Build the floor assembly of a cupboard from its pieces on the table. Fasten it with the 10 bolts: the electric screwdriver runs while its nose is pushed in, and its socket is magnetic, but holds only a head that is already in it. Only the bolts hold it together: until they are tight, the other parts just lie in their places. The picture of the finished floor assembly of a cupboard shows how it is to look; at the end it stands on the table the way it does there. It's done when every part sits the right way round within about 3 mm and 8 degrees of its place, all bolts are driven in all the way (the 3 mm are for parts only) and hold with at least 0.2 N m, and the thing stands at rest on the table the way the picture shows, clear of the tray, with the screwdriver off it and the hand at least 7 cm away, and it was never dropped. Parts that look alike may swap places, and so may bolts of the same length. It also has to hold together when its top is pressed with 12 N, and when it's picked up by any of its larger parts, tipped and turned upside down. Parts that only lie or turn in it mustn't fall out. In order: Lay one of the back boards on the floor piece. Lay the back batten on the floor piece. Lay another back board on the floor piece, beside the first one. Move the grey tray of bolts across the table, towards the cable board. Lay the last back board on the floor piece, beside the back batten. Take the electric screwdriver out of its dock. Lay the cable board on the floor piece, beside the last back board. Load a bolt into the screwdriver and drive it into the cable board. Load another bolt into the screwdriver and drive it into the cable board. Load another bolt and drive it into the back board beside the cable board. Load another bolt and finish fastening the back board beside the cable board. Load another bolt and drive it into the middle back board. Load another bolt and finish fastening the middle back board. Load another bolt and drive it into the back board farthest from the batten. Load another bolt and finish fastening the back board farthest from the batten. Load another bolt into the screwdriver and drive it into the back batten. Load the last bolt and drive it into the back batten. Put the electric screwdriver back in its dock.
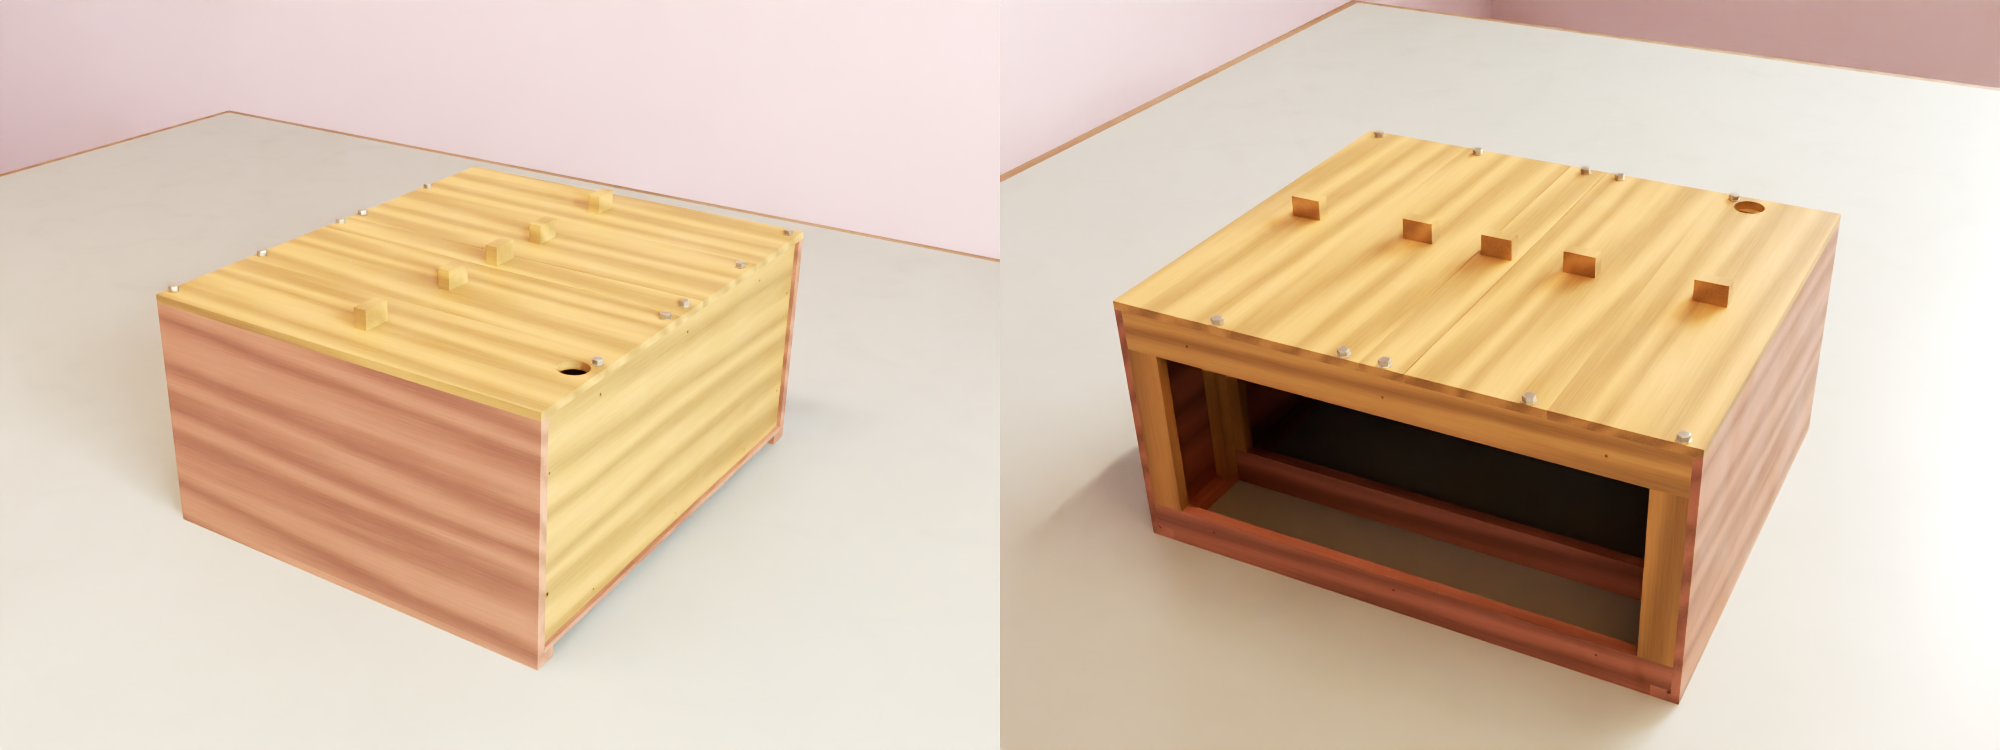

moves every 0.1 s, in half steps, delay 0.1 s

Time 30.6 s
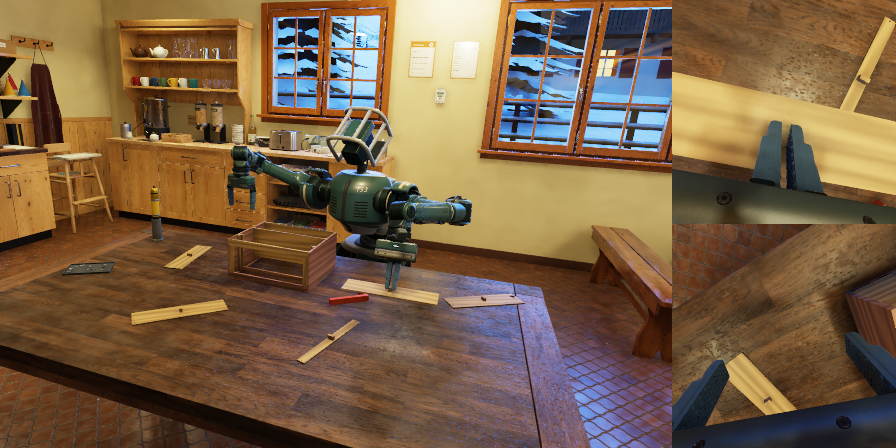C515 R407603683501600501583500444110e410568754 L539615526483589458407499536007e606578597

L426454570502534501500
L428456571502534501500
L425460572500534500500
L425466574500534500500
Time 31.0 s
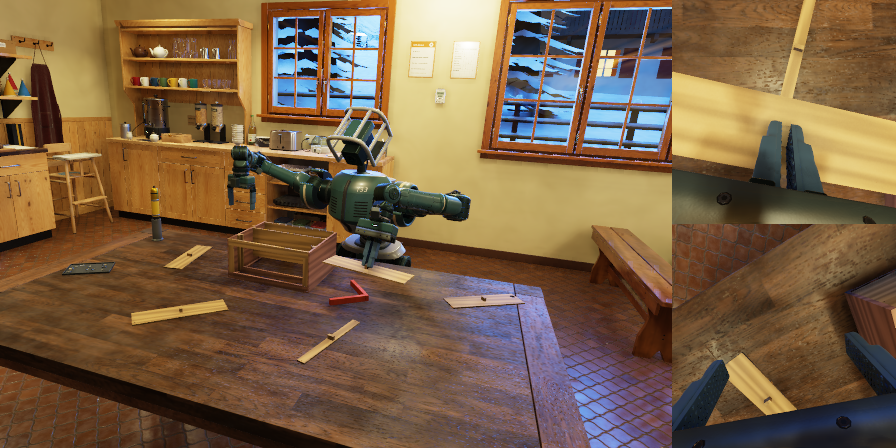C515 R407603683501600501583500444110e410568754 L523606541473589464418499558007e603575596

L422472575502534501500e470478496
L420478577502534501500
L419484581500534500500
L421490581500534500500
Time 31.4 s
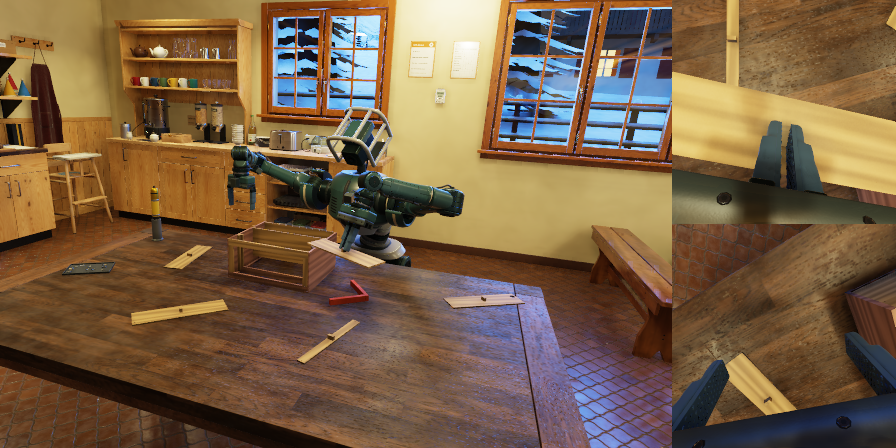C515 R407603683501600501583500444110e410568754 L506601558465589472435499576007e596571595

L423494580500534500500
L424496578501534502500
L422500575501534502500e450488494
L421500573500534500500
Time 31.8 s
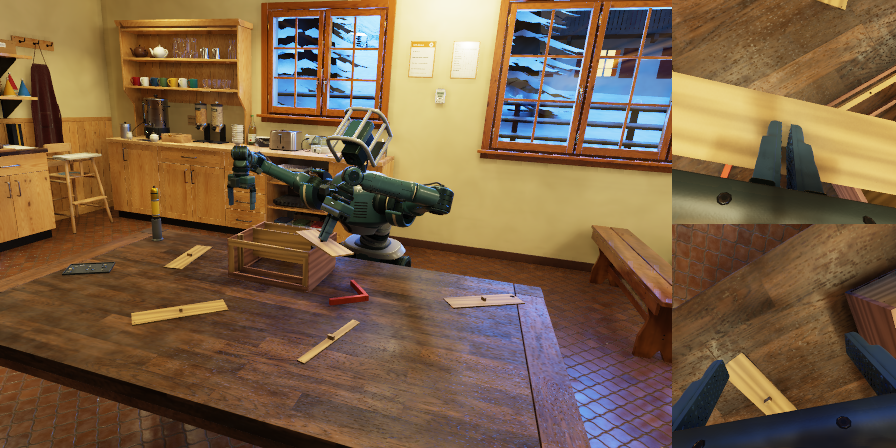C515 R407603683501600501583500444110e410568754 L490600575459589482456498590007e586569594

L420498575500534500500
L422500575500532500500
L424500578500532500500
L424498578500534500500
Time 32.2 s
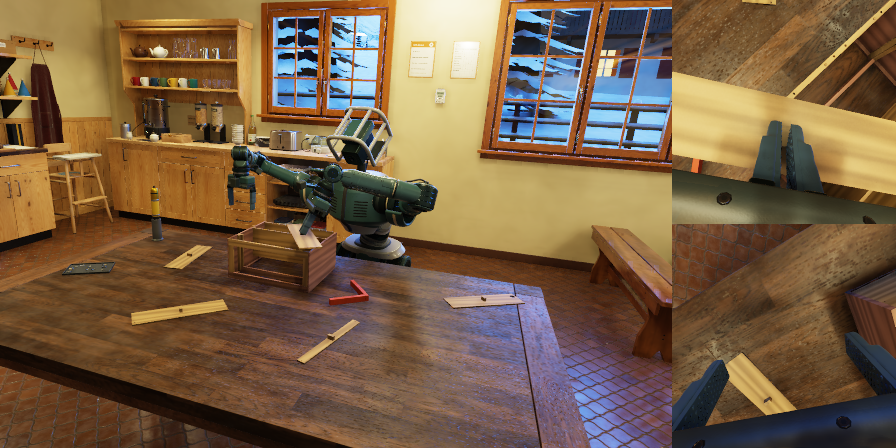C515 R407603683501600501583500444110e410568754 L473600592456590492479498598007e571567594

L422500577501534502500
L423500580501532502500
L424500582500532500500
L426500583500534500500e422496525
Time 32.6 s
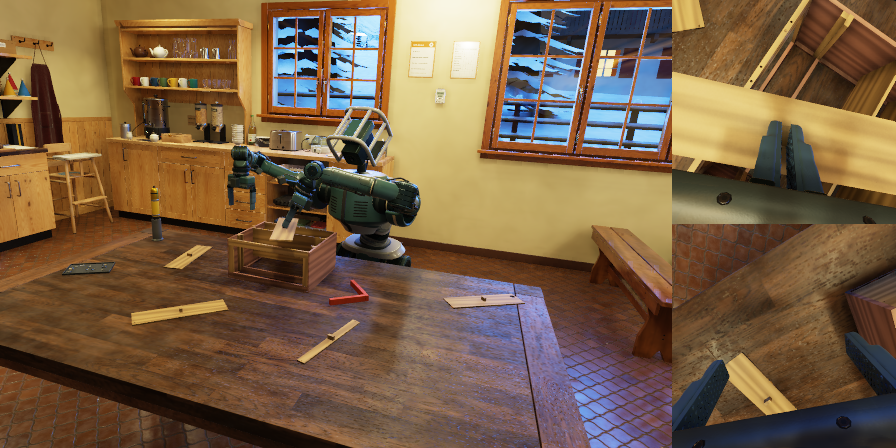C515 R407603683501600501583500444110e410568754 L457600609456590504504498600007e554568597

L426502583499534502500
L429500580499532502500
L432500576500530500500
L448504558500522500500
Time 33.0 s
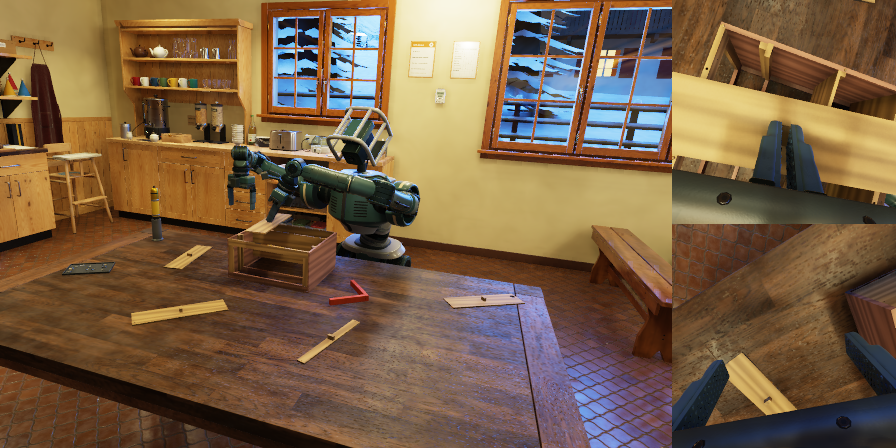C515 R407603683501600501583500444110e410568754 L442600627458590514528498596007e537568604

L470514531499512502500
L488514511
L497508503
hold
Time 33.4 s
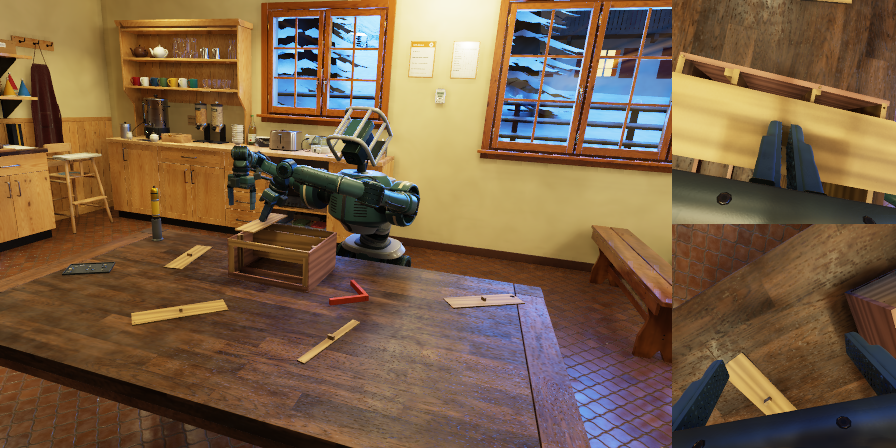C515 R407603683501600501583500444110e410568754 L438603631458589516533498594007e533569606

hold
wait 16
L498500499
L486506504
L473512509
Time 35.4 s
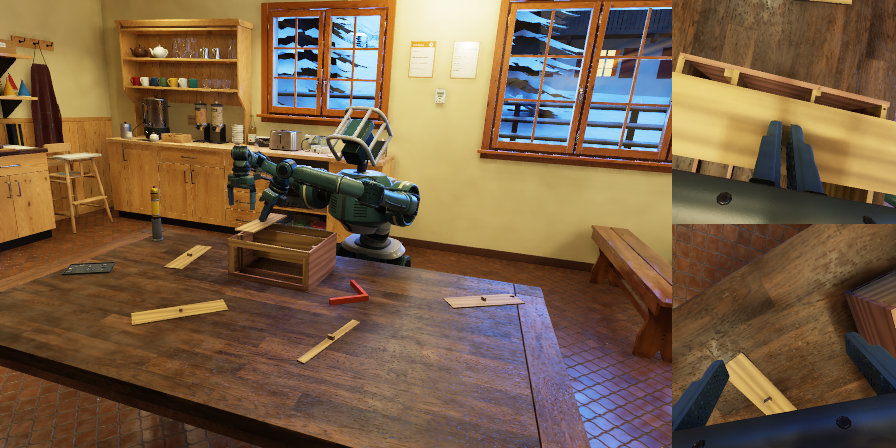C515 R407603683501600501583500444110e410568754 L437603632458589516533498594007e532569607

L464520510
L466526511
L477530508
L493528502
